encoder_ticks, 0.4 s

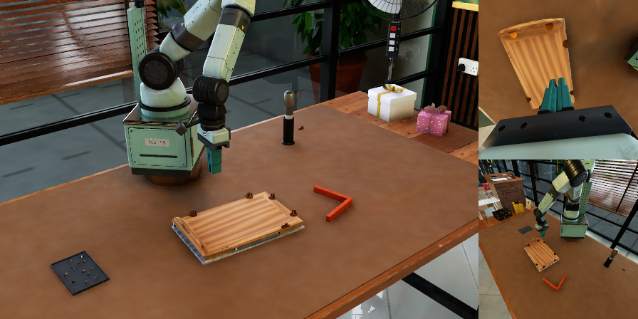R joints 1 41 -60 137 -114 -39 28, 203 -281 176, 1 0 -100, -63 78 -1, 5. Camera 485 -1601 875, -14 88 -45, 99 15 -2
2063,2519,1369,3612,750,1606,2365,5

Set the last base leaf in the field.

1893,2485,1218,3492,556,1457,2617,10
